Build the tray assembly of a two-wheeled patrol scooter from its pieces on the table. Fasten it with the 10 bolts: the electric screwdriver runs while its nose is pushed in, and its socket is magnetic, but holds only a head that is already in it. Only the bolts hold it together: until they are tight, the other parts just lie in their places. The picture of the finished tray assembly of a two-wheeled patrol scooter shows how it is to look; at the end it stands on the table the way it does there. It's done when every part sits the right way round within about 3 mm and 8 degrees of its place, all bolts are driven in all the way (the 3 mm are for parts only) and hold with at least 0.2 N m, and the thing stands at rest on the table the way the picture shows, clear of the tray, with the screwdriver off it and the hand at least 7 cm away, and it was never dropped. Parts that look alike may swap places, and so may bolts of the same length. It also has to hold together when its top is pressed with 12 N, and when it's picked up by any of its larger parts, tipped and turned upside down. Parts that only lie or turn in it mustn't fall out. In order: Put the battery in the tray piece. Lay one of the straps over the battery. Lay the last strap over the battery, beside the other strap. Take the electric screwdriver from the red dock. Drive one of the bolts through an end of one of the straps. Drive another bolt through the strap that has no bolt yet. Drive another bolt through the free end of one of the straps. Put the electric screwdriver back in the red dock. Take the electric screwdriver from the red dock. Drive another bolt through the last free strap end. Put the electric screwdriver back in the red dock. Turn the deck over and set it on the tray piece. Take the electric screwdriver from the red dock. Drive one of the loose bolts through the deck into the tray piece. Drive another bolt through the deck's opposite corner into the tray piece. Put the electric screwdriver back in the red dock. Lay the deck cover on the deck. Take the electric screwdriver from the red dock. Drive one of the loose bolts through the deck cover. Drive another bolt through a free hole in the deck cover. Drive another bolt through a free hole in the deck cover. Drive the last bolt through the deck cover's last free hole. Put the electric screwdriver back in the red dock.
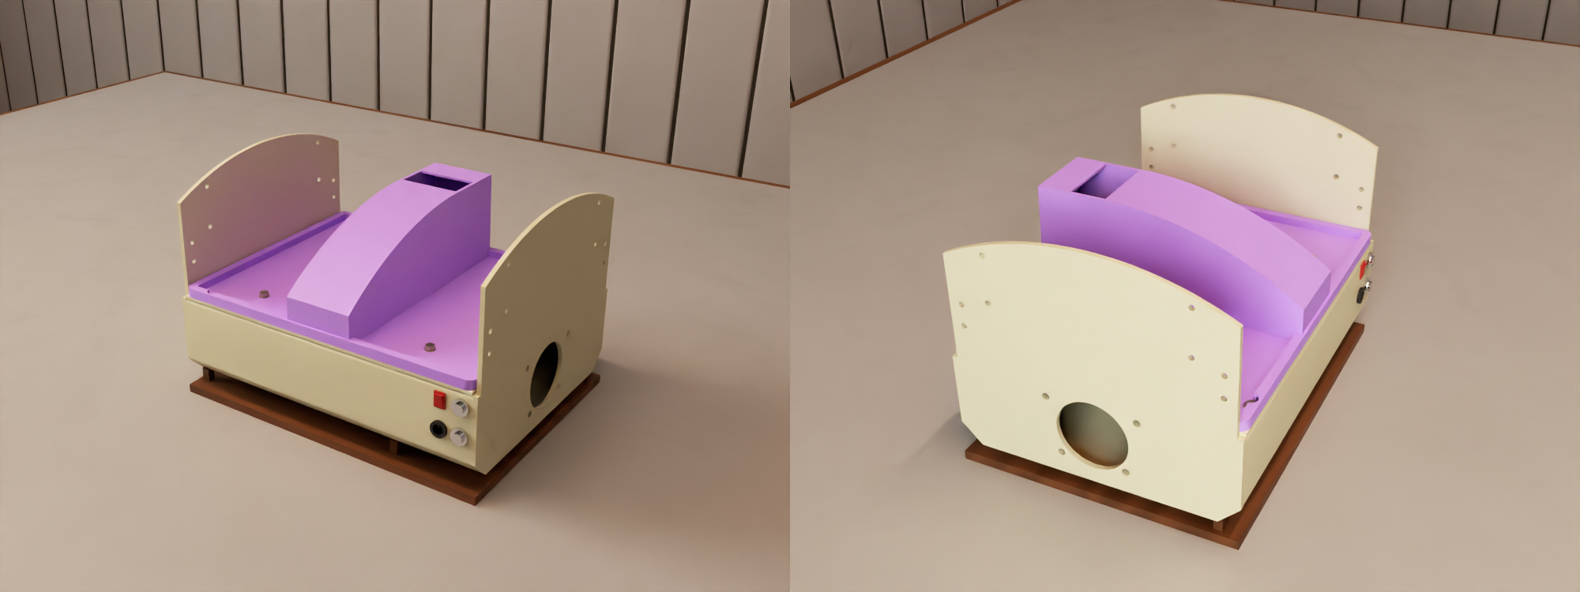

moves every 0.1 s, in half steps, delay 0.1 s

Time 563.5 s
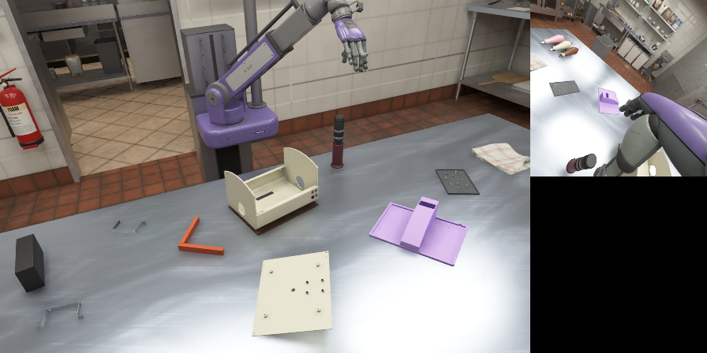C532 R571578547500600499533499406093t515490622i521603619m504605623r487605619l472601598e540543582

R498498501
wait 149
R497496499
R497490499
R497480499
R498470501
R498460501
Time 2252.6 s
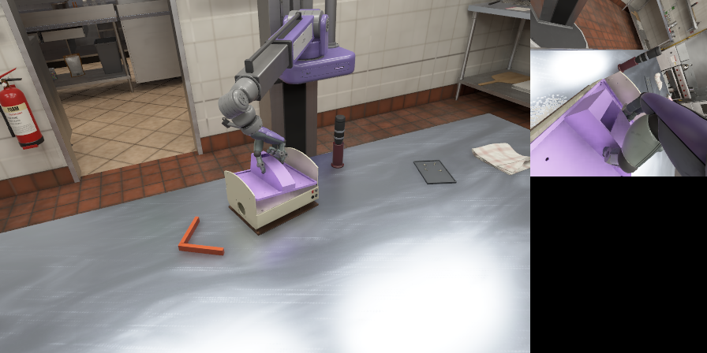C532 R499638490508593464582514555039t516518622i524570623m507572623r492528564l484531557e484584513

R496508499507500489500
R495506497506500492500
R497506499506500492500
R497508499504500494500
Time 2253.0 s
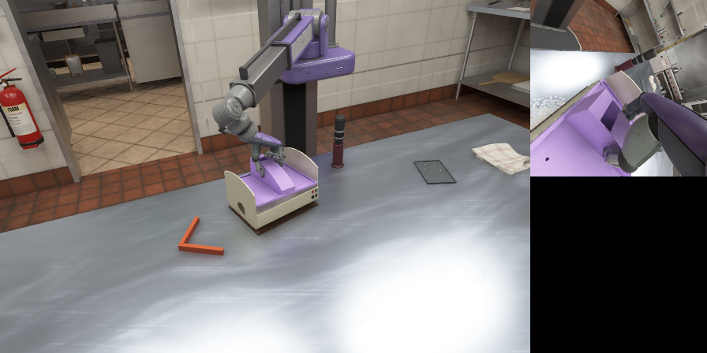C532 R499640490514594468583506556039t516518622i524570623m507572623r492528564l484531557e480587510

R497508499504500494500
R498504501504500494500
R498502501503500495500
hold
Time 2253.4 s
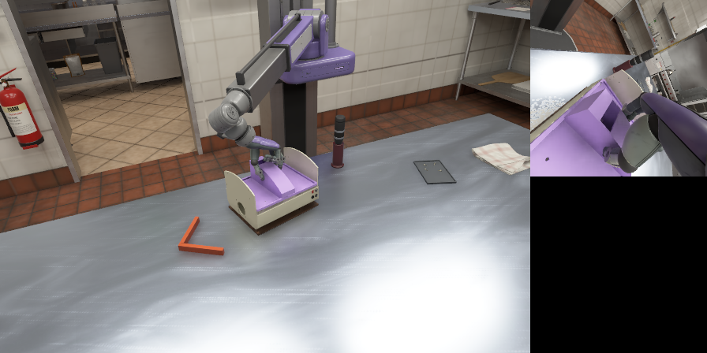C532 R498642490518594471583501556039t516518622i524570623m507572623r492528564l484531557e478590508

hold
hold
hold
R501498502
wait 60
Rm499485494
hold
hold
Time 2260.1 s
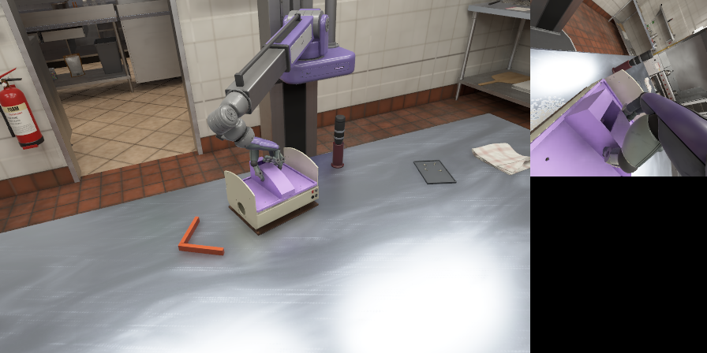C532 R498642490519594471583500556039t516518622i524570623m506572622r492528564l484531557e478590508

Rt500524494i499491498
Rm499485495
hold
Ri499492499
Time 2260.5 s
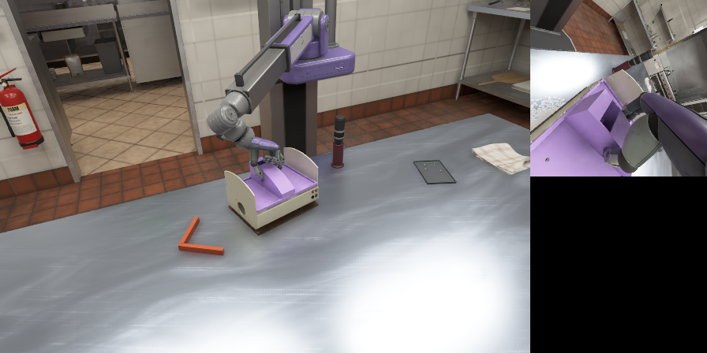C532 R498642490519594471583500556039t515517622i524570623m506571622r492528564l484531557e478590508

hold
Rt501524494
R501498502
R501500502
R501502502
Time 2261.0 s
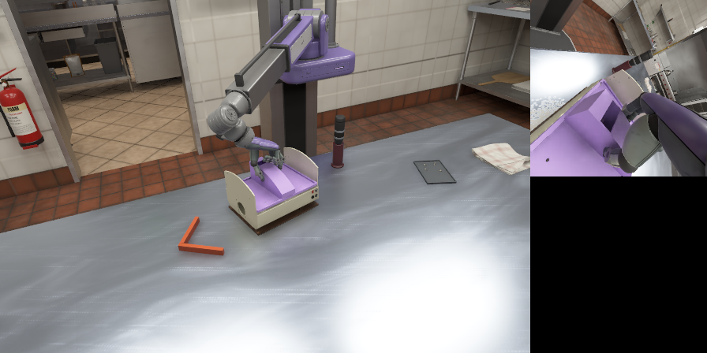C532 R498642490519594471583500556039t515517622i524570623m506572622r492528564l484531557e478590508

R501504502
R501504502
R501504502
R501498502
Rt502524494
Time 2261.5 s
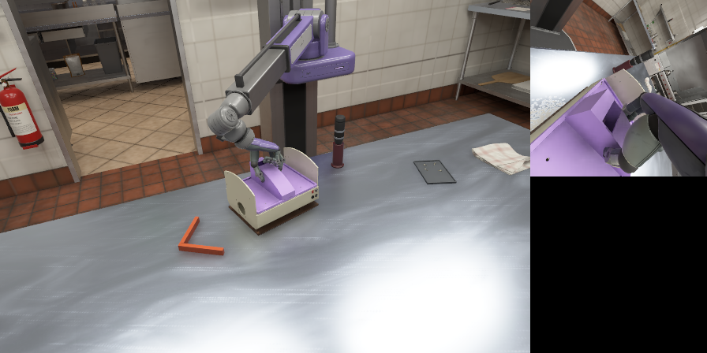C532 R498643490519594471583500556039t515517622i524570623m506571622r492528564l484531557e478591508

hold
Ri499491498
hold
hold
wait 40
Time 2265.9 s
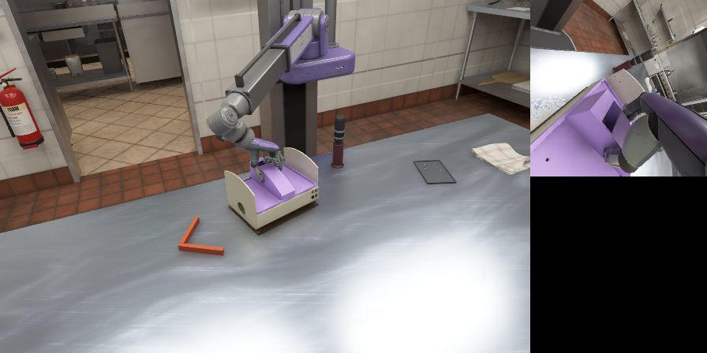C532 R499643490519594471583500556039t515517622i524570623m506571622r492528564l484531557e478591508

hold
hold
Rt503524494
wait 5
Rt502524494
hold
hold
R503498501
hold
R501500504i498491498
R499500504
R497500503m500486495
Ri499492499
R497500499
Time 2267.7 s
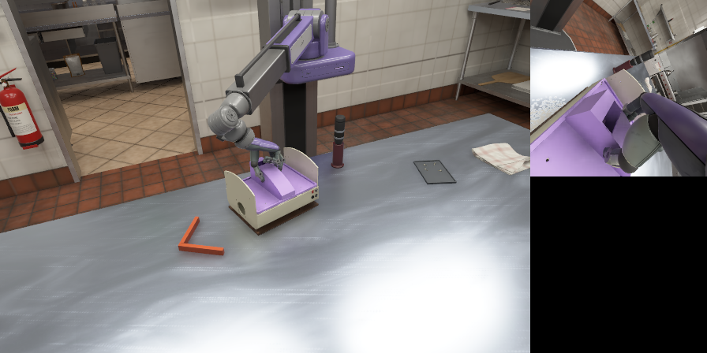C532 R498643490519594471583500556039t515517622i523570623m506571622r492528564l484531557e478591508

Rt502525493
R499500498i499491498
R501500497
hold
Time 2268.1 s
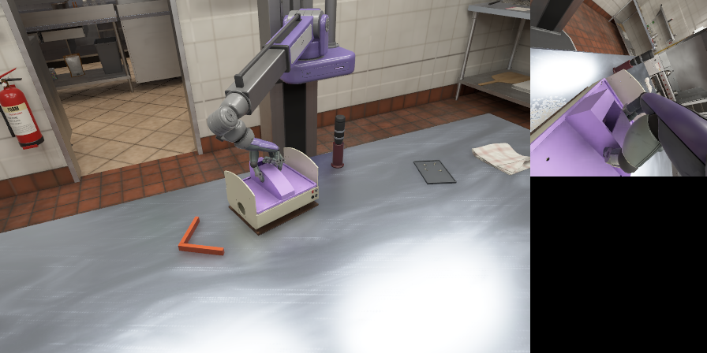C532 R498643490519594471583500556039t515518622i523570623m506572622r492528564l484531557e478591508

R503500497t502524494
hold
R504498499
R503500501
hold
R503500503
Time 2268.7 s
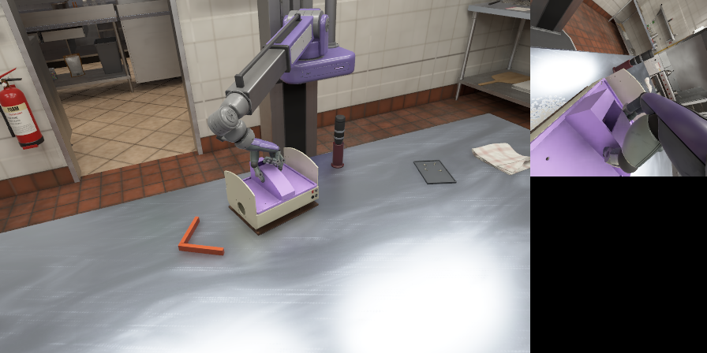C532 R498643490519594471583501556039t515517622i523570623m506572622r492528564l484531557e478591508

R501500504
hold
R499500503
hold
R499500503
R498500501
hold
R500498500
hold
R502500499
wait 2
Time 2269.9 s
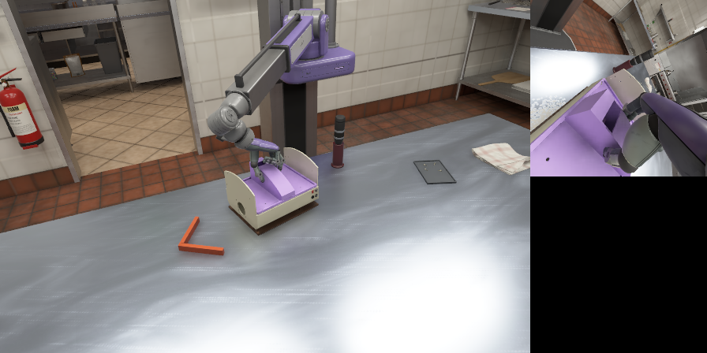C532 R498643490519594471583500556040t515517622i524571623m506572623r492528564l484531557e478591508

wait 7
Rt501516497i500494499m500490497
Rt500504500i500499500m500498500r500500499
Rt500499500i500501500m500501500r500500501
Rr499500500
Rt500499500i500501500m500501500r500500499
R501500502r500500499
Rt500497500i500504500m500503500
Rt500494499i500509500m500508500r500500503l499501504
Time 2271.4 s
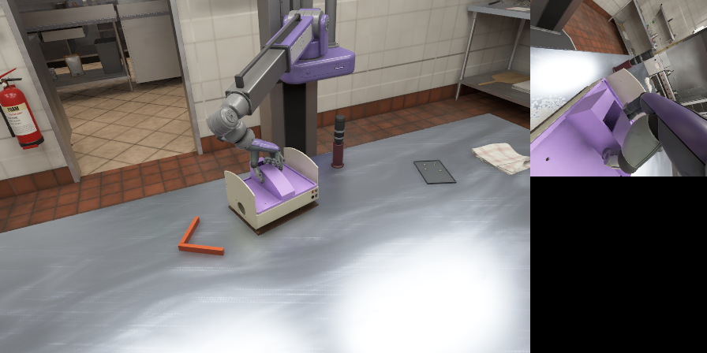C532 R498643490519594471583500556045t515514622i524573623m506575623r492528564l484531557e478591508

Rt500492499i500512500m500511500r500502509l499500505
Rt500491500i500511500m500512500l499501509
Rt500491500i500510500m500512500r500502508
Rt500495500i500509499r500501506l500501507
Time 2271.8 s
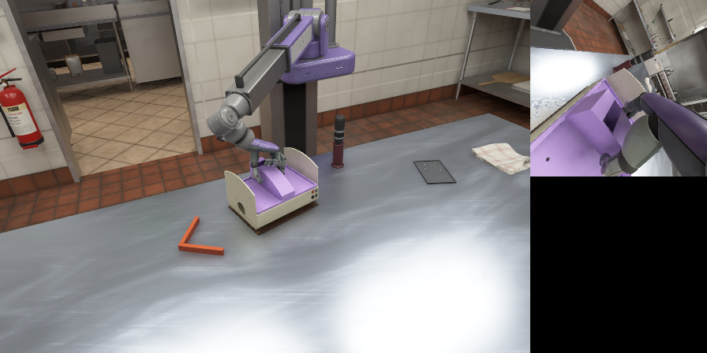C532 R498643490519594471583500556069t515504622i524587623m506589623r492530574l482532565e478591508

Rr500501503
Rr500501502l500501504
hold
hold
Rl500500501
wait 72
R499496503
R499492503
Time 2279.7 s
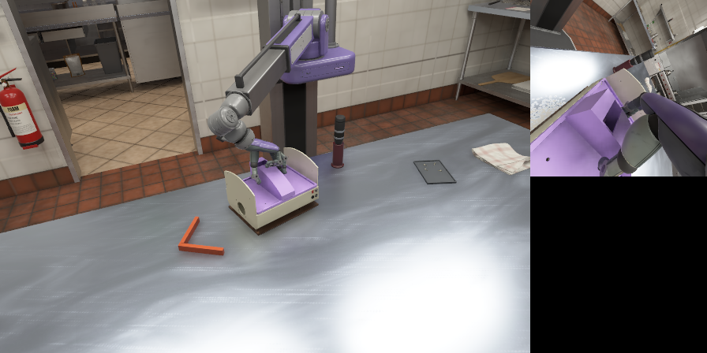C532 R498643490519594471583500556076t515502622i524593622m506593623r492531578l482532570e478591508

R497486505
R496480508
R496476508
R496474508
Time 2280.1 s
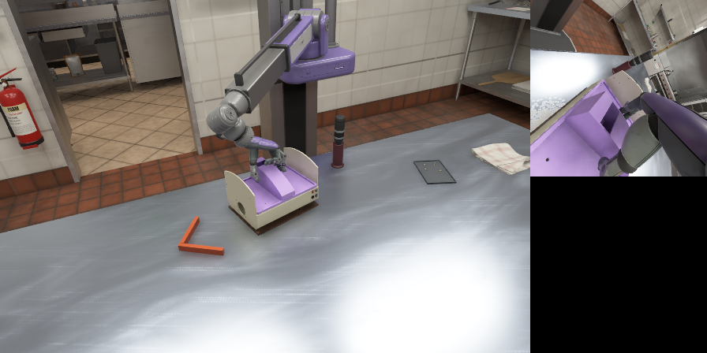C532 R498641490519594471583500556076t515502622i524593622m506593623r492531578l482532570e477588509

R496472508
R496470508
R497468505
R499468503
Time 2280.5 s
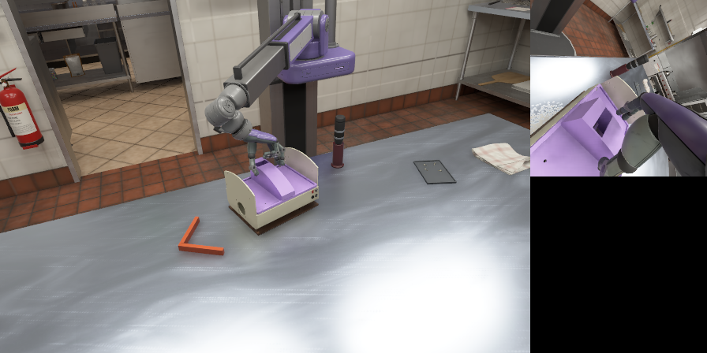C532 R497635492519594471583500556076t515502622i524593622m506593623r492531578l482532570e477583510

R501470502
R501472502t500499500i500501500m500502500
R501470504t500495500i500505499m500505500
R501470504499504503500t500492500i500508498m500508500
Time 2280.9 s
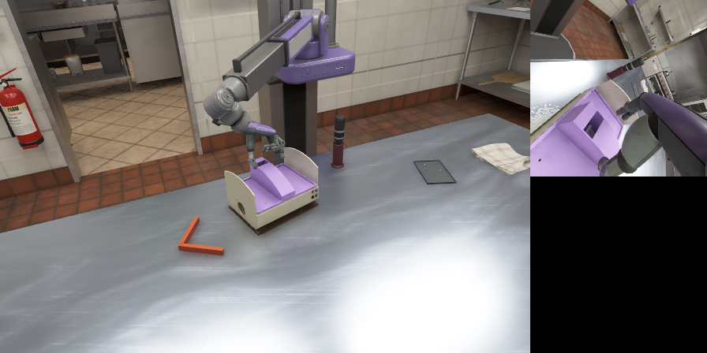C532 R497629492519594471583500556077t515501622i524593622m506594623r492531578l482532570e477578510

R503474508496514506500t500490500i500509497m500510500
R506478513491524511500
R512482521487534519500
R513486527483544525500t500498500
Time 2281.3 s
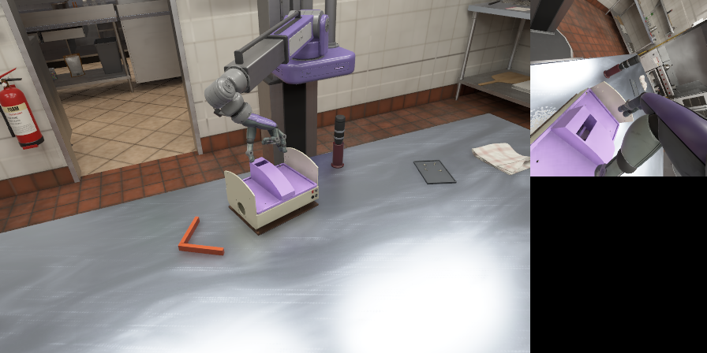C532 R497625493510594466589507545093t515491622i524603619m506604623r492531578l482532570e481572519

R514488529481550525500
R516490528480552528500
R516490528480552528500
R516490528478552529500
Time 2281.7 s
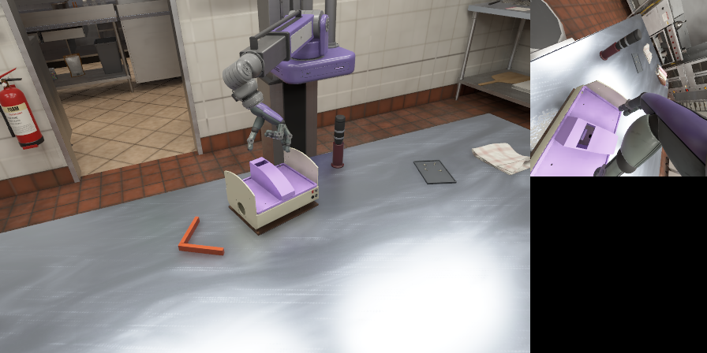C532 R499623498479588457595528511093t515490622i524603619m506605623r492531578l482532570e495568538

R515488526478552529500
R517490524480552528500
R517492524480554528500
R516492522481552530500
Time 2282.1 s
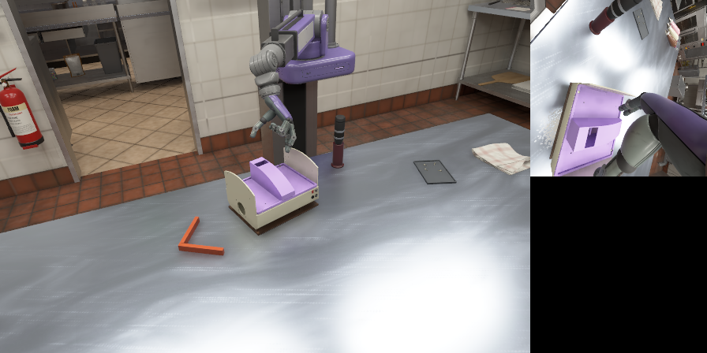C532 R501620503448575459585544472093t515490622i524603619m506605623r492531578l482532570e513568553

R514492523481554530500
R514492523481554530500
R513494521481552530500
R515494518481552530500
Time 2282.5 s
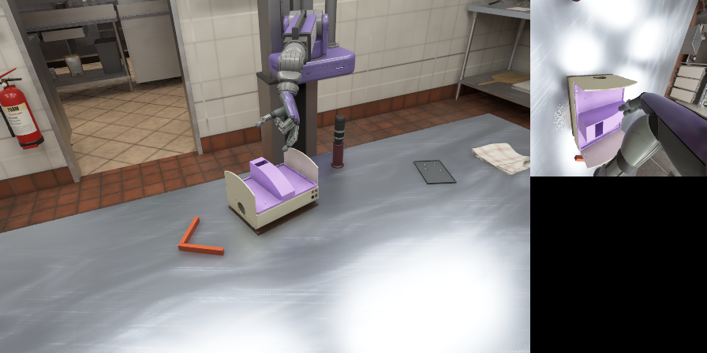C532 R503618508422557475559553439093t515490622i524603619m506605623r492531578l482532570e530572559

R513494519479552530500
R513492519479552530500
R510492518480550528500
R509492514483546525500
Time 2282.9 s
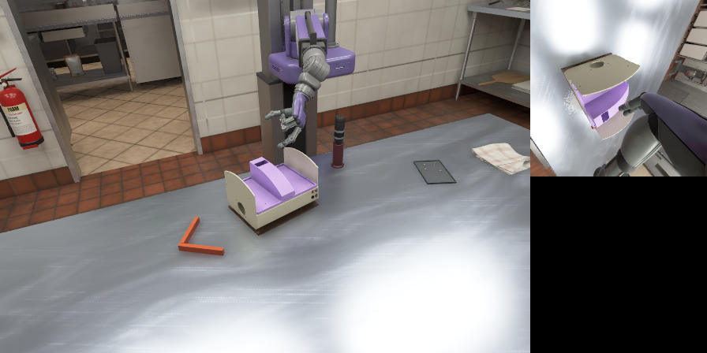C532 R505616513408539498523550417093t515490622i524603619m506605623r492531578l482532570e545578558

R506496511487536519500
R503498508492526515500
R500498506497514510500
R501498502
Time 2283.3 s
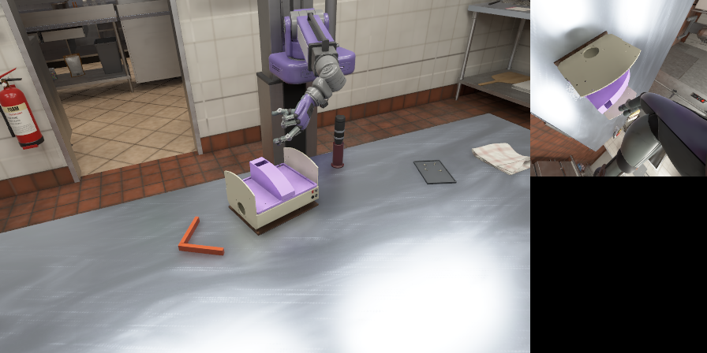C532 R506616515406528516498545411093t515490622i524603619m506605623r492531578l482532570e551582554

hold
hold
hold
hold
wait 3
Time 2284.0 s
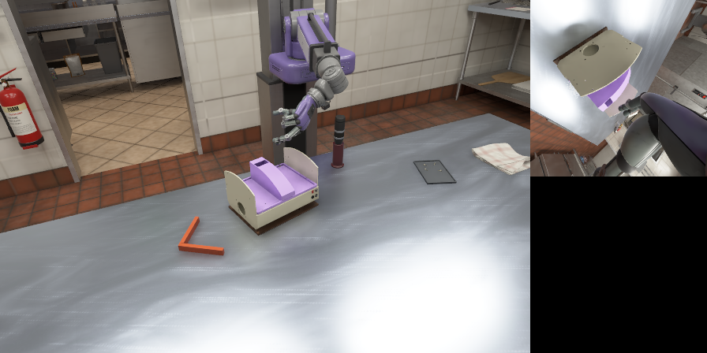C532 R506615515405527517496545411093t515490622i524603619m506605623r492531578l482532570e551582554

B500504500
B500515500
B500528500
B501540500
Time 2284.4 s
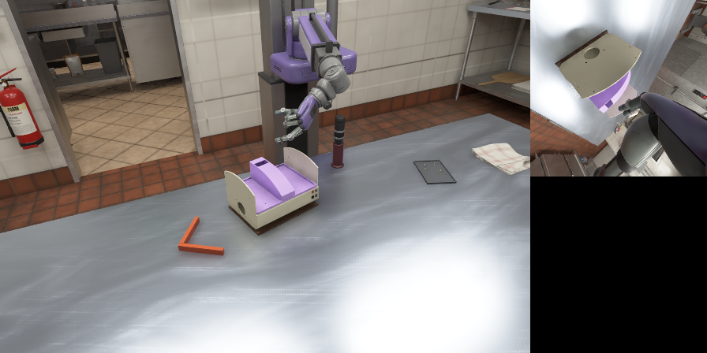C532 R512616517405528517497545411093t515490622i524603619m506605623r492531578l482532570e557582556

R503498503 B501549500
B500556500
B500561500
B501561500
